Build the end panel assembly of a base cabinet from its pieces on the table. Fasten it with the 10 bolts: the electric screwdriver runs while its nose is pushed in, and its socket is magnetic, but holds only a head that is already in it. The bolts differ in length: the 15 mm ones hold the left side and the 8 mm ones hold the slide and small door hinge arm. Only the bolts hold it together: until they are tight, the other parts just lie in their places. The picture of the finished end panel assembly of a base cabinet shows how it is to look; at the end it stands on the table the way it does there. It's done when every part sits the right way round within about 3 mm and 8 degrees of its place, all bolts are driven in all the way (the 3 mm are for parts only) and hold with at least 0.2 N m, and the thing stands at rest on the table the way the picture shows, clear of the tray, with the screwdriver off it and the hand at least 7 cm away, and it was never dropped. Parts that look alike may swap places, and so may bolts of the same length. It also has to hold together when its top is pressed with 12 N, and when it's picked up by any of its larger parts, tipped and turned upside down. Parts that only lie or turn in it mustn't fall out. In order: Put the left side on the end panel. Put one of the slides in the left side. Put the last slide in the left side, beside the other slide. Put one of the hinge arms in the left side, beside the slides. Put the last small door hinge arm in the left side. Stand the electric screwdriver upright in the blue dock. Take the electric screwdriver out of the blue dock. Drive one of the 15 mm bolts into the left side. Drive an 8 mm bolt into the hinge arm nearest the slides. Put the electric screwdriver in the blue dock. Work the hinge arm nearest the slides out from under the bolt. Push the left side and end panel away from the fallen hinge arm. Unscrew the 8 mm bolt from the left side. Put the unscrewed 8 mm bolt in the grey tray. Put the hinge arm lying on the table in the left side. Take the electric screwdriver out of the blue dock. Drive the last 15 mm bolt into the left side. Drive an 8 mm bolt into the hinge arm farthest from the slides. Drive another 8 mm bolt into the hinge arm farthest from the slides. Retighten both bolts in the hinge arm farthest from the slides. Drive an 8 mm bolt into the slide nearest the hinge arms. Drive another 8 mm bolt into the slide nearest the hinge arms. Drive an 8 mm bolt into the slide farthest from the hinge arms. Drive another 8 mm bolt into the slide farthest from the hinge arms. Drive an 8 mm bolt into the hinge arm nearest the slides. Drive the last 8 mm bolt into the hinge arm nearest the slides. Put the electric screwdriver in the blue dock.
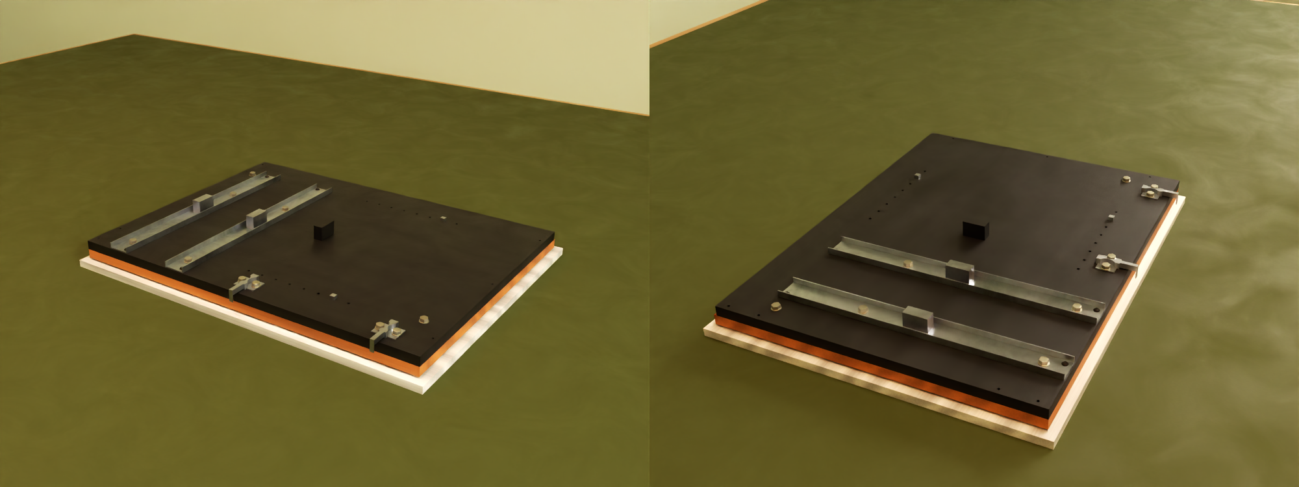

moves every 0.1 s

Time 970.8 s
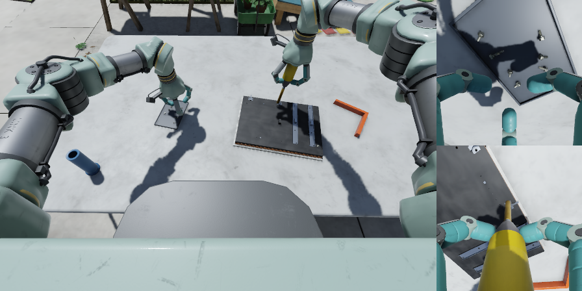C559 R559616392500600500596500528028t500475632i518510632m483510632e580543325 L458642384508600506404506528043t500530633i526485633m474485633e416565323 E500559

R500500498500518500500
hold
R500500498
hold
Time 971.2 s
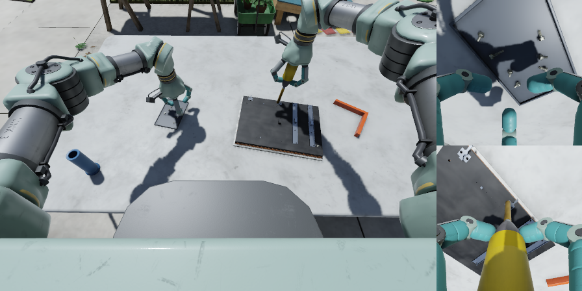C559 R559616392500600500599500513028t500475632i518510632m483510632e580543325 L458642384508600506404506528043t500530633i526485633m474485633e416565323 E500559

hold
R500500498500500499500
hold
hold
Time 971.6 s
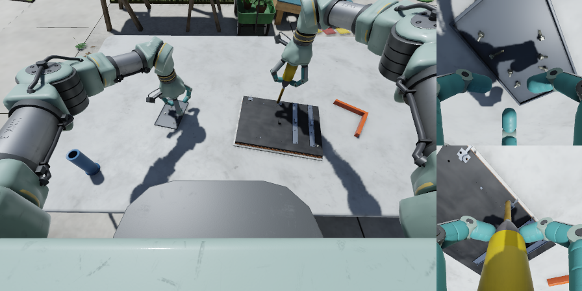C559 R559616392500600500599500512028t500475632i518510632m483510632e580543325 L458642384508600506404506528043t500530633i526485633m474485633e416565323 E500559

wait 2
R501500498500500500500
R501499498500502500500
R501499498500506500500
R500499498500517500500
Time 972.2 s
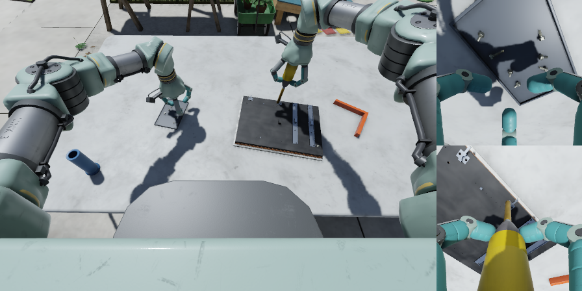C559 R559616392500600499600500510028t500475632i518510632m483510632e580543325 L458642384508600506404506528043t500530633i526485633m474485633e416565323 E500559

R500499498500527499500
R500499497500526499500
R500499497500516499500i473483473
R500500498500490500500t501521487
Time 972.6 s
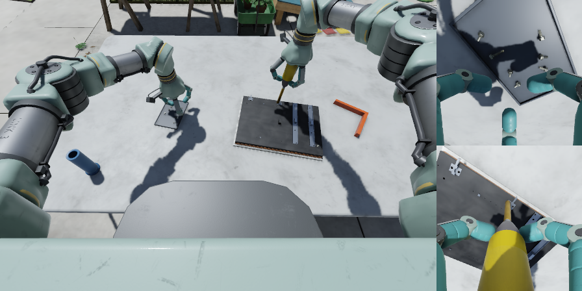C559 R559616392500600499599500485028t500475632i518510632m482510632e580543325 L458642384508600506404506529043t500530633i526485633m474485633e416565323 E500559

R501500498500463500500t501521487i474483474
R501500498500443500500
R501499498500432500500
R500499498500428500500
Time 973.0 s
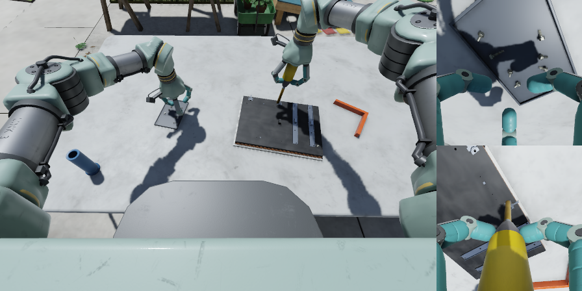C559 R559616392500600500592500539028t500475632i518510632m482510632e580543325 L458642384508600506404506528043t500530633i526485633m474485633e416565323 E500559

R500500499500428500500t501521486
R500500498500441499500
R500500498500459499500i474483475
R500500498500486499500
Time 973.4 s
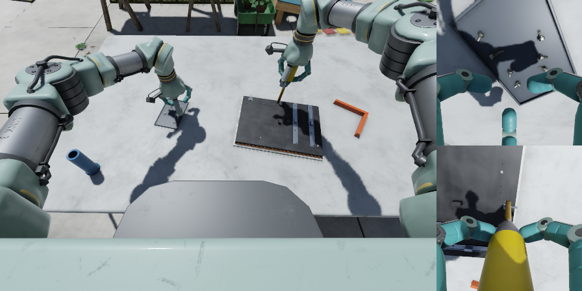C559 R559616392500600500555500584028t500475632i518510632m483510632e580543325 L458642384508600506404506528043t500530633i526485633m474485633e416565323 E500559

R500500497500510500500
R501500497500527500500
R501500497499536500500t501521486i474483474
R501500497499539500500
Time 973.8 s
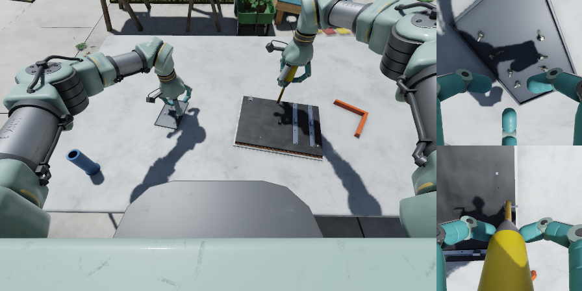C559 R559616392500600500573500569028t500475632i518510632m483510632e580543325 L458642384508600506404506528043t500530633i526485633m474485633e416565323 E500559

R500499497499540499500i474483475
R500500497500541499500
R500500497500541499500
R500500497500536500500t501521486i474483474
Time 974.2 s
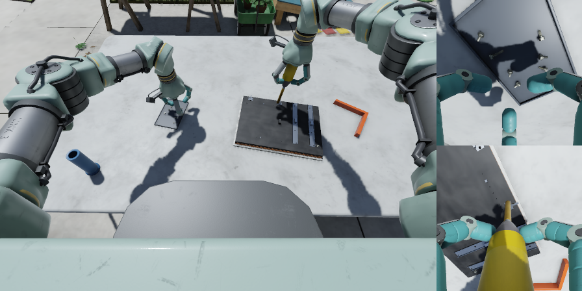C559 R559616392500600500594500534028t500475632i518510632m483510632e580543325 L458642384508600506404506528043t500530633i526485633m474485633e416565323 E500559

R500500497500530500500t501521487
R500500498500520500500
Rt501521486
Rt501521486
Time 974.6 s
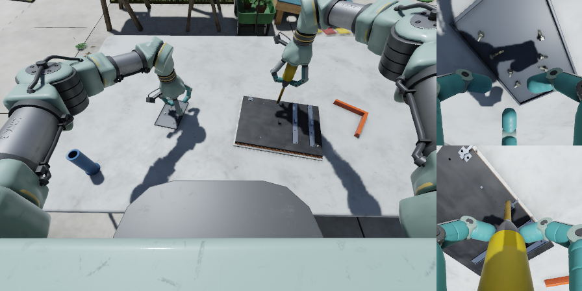C559 R559616392500600500599500514028t500475632i518510632m483510632e580543325 L458642384508600506404506528043t500530633i526485633m474485633e416565323 E500559

hold
hold
hold
hold
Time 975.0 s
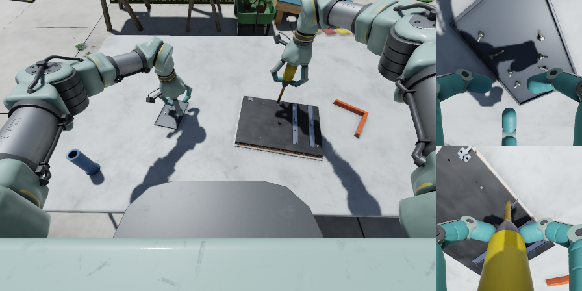C559 R559616392500600499599500513028t500475632i518510632m483510632e580543325 L458642384508600506404506528043t500530633i526485633m474485633e416565323 E500559

hold
hold
hold
hold
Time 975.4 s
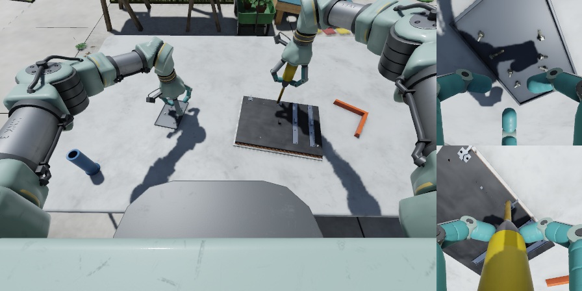C559 R559616392500600499599500513028t500475632i518510632m482510632e580543325 L458642384508600506404506528043t500530633i526485633m474485633e416565323 E500559

R500499498500499500500
R500496497500495500500
R500492497500490499500
R500487497500484499500t501521486
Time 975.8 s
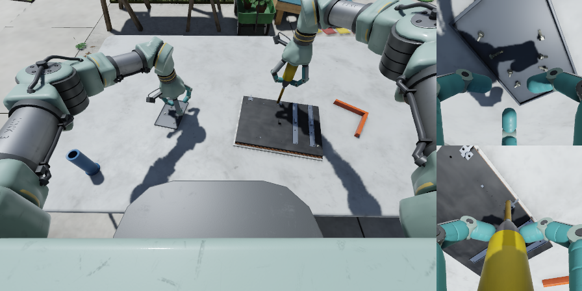C559 R559616391500600499598500517028t500475632i518510632m483510632e580543325 L458642384508600506404506529043t500530633i526485633m474485633e416565323 E500559

R500483498500481500500i474483475
R500481498501481500500t501521486i474483474
R499485497500486500500
R499491497500491500500
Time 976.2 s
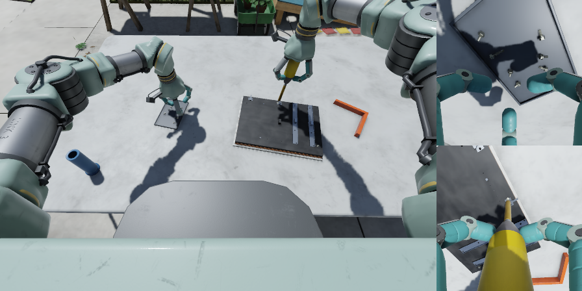C559 R559612391500600500593500536028t500475632i518510632m482510632e580540324 L458642384508600506404505528043t500530633i526485633m474485633e415565323 E500559

Rt501521486
Rt501521486
Rt501521486
Rt501521486
Rt501521486
Rt501521486
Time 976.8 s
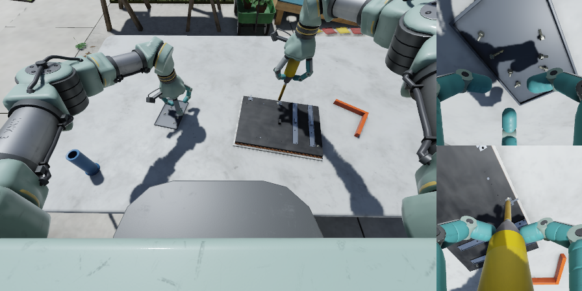C559 R562613391500600499592500539028t500475632i518510632m482510632e583541324 L461643384508600506404505528043t500530633i526485633m474485633e419566322 E500559

Rt501521486
Rt501521486
Rt501521486
Rt501521486
Rt501521486
Rt501521486i474482474
Rt501521486
Rt501521486
Rt501521486
Rt501521486
Rt501521486
Rt501521486
Rt501521486
Rt501521486
Rt501521486
Rt501521486
Rt501521486
Rt501521486
Rt501521486
Rt501521486
Rt501521486
Rt501521486
Rt501521486
Rt501521486
Rt501521486
Rt501521486
Rt501521486
Rt501521486
Rt501521486
Rt501521486
Rt501521486
Rt501521486
Rt501521486
Rt501521486
Rt501521486
Rt501521486
Rt501521486
R500500497t501521486
R501502495t501521486
R502504494t501521486
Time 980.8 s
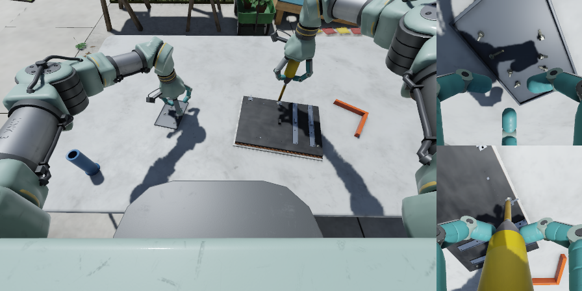C559 R563613391500600499592500539028t500475632i518510632m482510632e584541324 L461643384508600506404506528043t500530633i526485633m474485633e419566322 E500559

R502504493t501521486
R502504493t501521486
R502505494t501521486
R502505494t501521486
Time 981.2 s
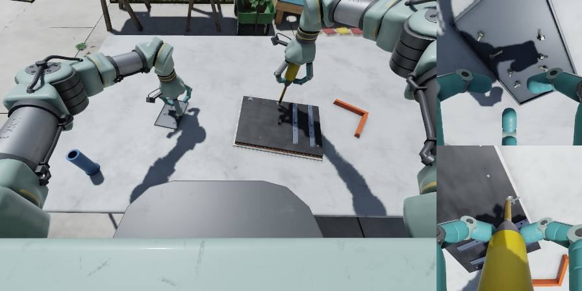C559 R563615389500600499592500539028t500475632i518510632m482510632e586542323 L461643384508600506404505528043t500530633i526485633m474485633e419566322 E500559

R501505494500500499500t501521486
R501504495t501521486
R500503496t501521486
R500497498500500500500i474482475
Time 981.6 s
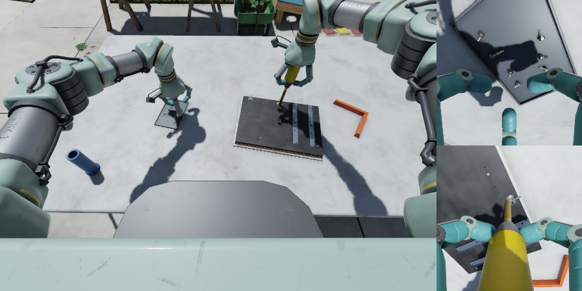C559 R560615389501600500592499539028t500475632i518510632m482510632e583541323 L458642384508600506404505528043t500530633i526485633m474485633e416565323 E500559

R500497498
R500497498
Rt501521486
Rt501521486i474482474
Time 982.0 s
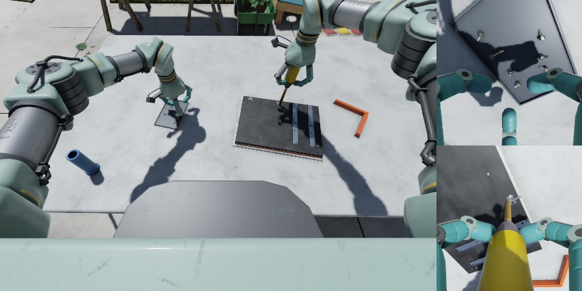C559 R564616389501600499592500539028t500475632i518510632m482510632e587542323 L461643384508600506404506528043t500530633i526485633m474485633e419566322 E500559

Rt501521486
Rt501521486
Rt501521486
R500498498500502500500t501521486
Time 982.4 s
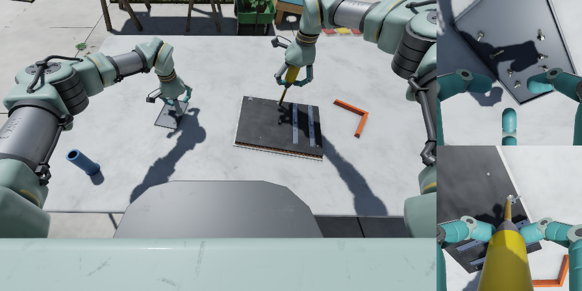C559 R561615389501600499592500539028t500475632i518510632m482510632e583541323 L458642384508600506404505528043t500530633i526485633m474485633e415565323 E500559

R499498497500511500500t501521486
R499500497500523500500t501521486
R499501497500541500500t501521486
R499502498500552500500t501521486
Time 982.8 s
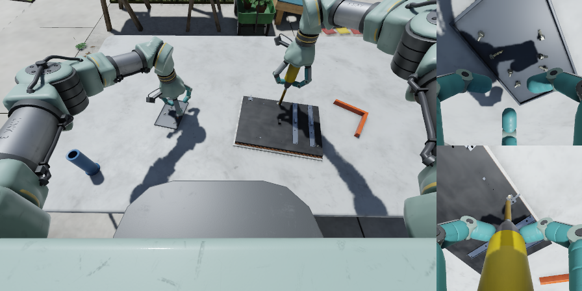C559 R560615389500600499599500515028t500475632i518510632m482510632e584541323 L458642384508600506404505528043t500530633i526485633m474485633e415565323 E500559

R500502498500544500500i474482475
R500502498500525500500
R500502498500492500500t501521486
R501501499500463499500t501521486i474482474
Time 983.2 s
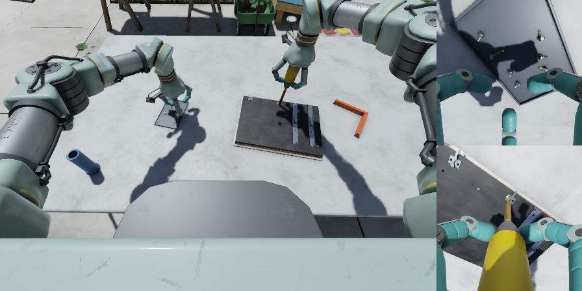C559 R560616389500600499599500488028t500475632i518510632m482510632e584542324 L458642384508600506404506529043t500530633i526485633m474485633e416565323 E500559

R501501499500442499500t501521486
R501501499500431499500t501521486
R501501499500427500500t501521486
R500501499499428500500t501521486
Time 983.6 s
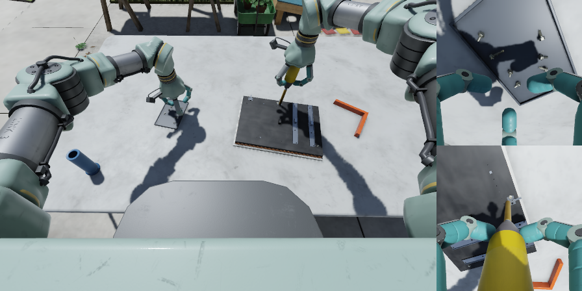C559 R561616389501600500588499548028t500475632i518510632m482510632e583541324 L458642384508600506404506528043t500530633i526485633m474485633e416565323 E500559

R500501498499441500500
R500501498500460500500
R500501498500487500500i474482475
R500501497500511500500
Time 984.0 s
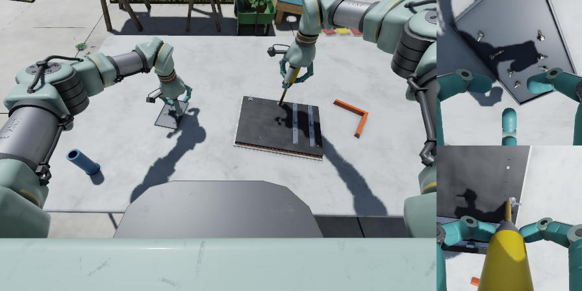C559 R561616389501600500556500583028t500475632i518510632m482510632e583541324 L458642384508600506404506528043t500530633i526485633m474485633e416565323 E500559

R500502497500527500500
R501502497500535500500
R501502497500538500500
R500502497499539499500
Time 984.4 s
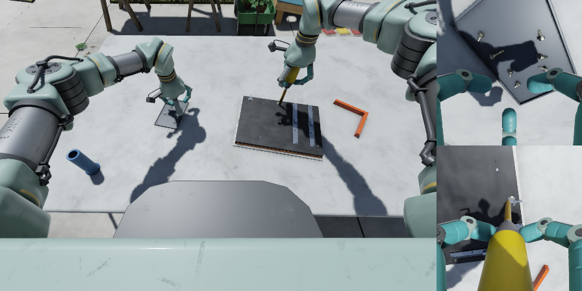C559 R561616389501600500581500559028t500475632i518510632m482510632e583541324 L458642384508600506404506529043t500530633i526485633m474485633e416565323 E500559

R500502497499540499500
R500502497499539500500
R500502497500535500500
R500501497500528500500
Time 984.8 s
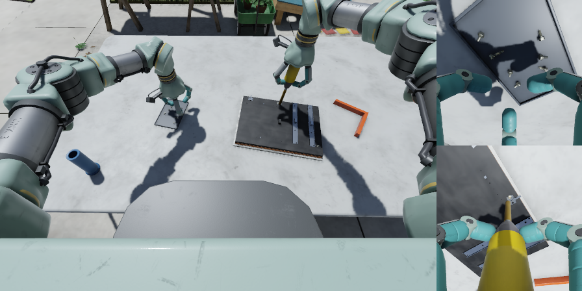C559 R560616389501600499597500524028t500475632i518510632m483510632e583542324 L458642384508600506404506528043t500530633i526485633m474485633e416565323 E500559

R500501497500518500500
hold
hold
hold
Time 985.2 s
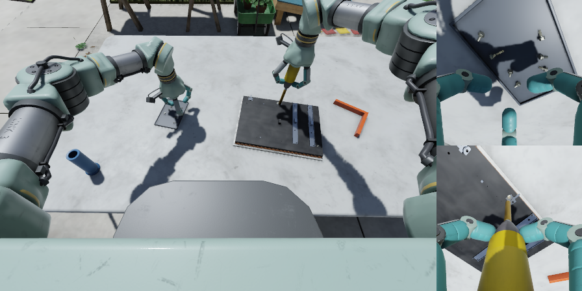C559 R560616389500600499599500512028t500475632i518510632m482510632e583542324 L458642384508600506404506528043t500530633i526485633m474485633e416565323 E500559

hold
hold
hold
Rt501521486
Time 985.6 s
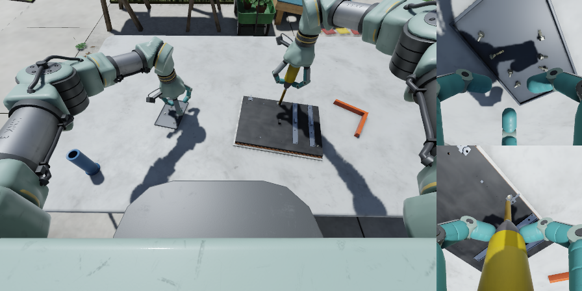C559 R560616389500600499599500512028t500475632i518510632m482510632e583542324 L458642384508600506404506528043t500530633i526485633m474485633e416565323 E500559

hold
R500501498500502500500
R500501498500506500500
R500501498500516500500
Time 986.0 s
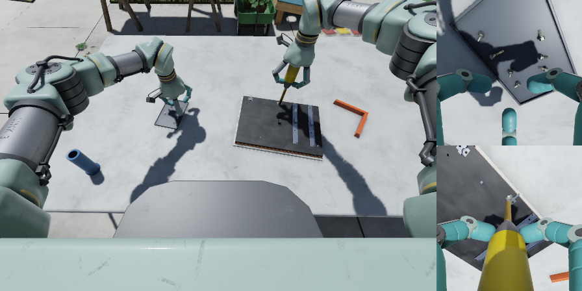C559 R560616389500600499600500508028t500475632i518510632m482510632e583542324 L458642384508600506404506528043t500530633i526485633m474485633e416565323 E500559

R500501498500527499500
R500502498499527499500
R500502498499517499500
R501502498500492500500
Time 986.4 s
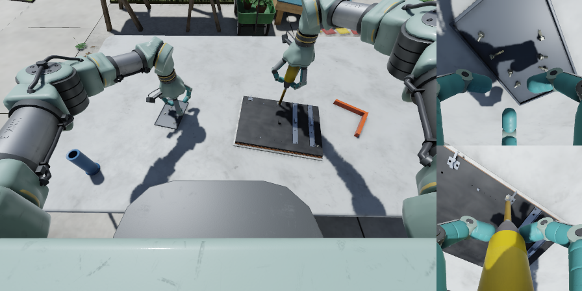C559 R560616389501600499599499485028t500475632i518510632m482510632e583542324 L458642384508600506404506528043t500530633i526485633m474485633e416565323 E500559

R501502498500465500500
R502502498500444500500
R501502499500433500500
R501502499500428500500
